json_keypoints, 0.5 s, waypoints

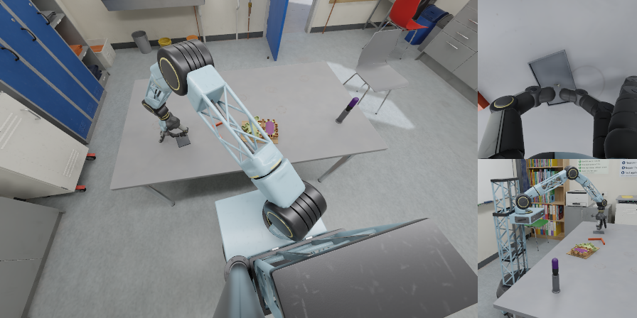R 719 387 32, -3 -14 -99, 23 96 -15, 6, tips 0 -16 158, 30 122 159, 0 13 160, -30 125 156. Base. Camera 4 186 875, 47 -13 -88, -26 -96 0
{"arm": {"points": [722.5, 403.8, 150.6, 716.0, 374.3, 33.8, 721.8, 399.1, 30.0], "thumb": [0.0, -15.6, 158.0], "index": [30.3, 122.2, 159.3], "middle": [0.0, 13.4, 159.8], "ring": [-30.3, 125.1, 156.4]}, "base": [0.0, 0.0, 0.000]}

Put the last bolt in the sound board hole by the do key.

{"arm": {"points": [737.4, 411.7, 141.7, 725.8, 377.3, 26.6, 715.0, 400.9, 23.6], "thumb": [0.0, -15.9, 158.1], "index": [30.3, 125.4, 156.2], "middle": [0.0, 13.5, 159.8], "ring": [-30.3, 125.2, 156.3]}}
